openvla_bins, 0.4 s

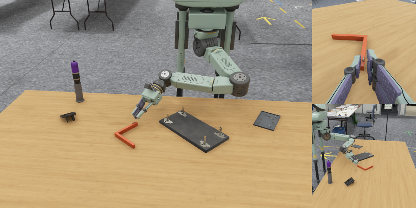R -88 50 1394, -56 74 -36, -76 -30 57, 12. Base. Camera 788, -1 -87 -50

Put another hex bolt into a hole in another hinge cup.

128 138 132 104 114 147 26 128 128 128
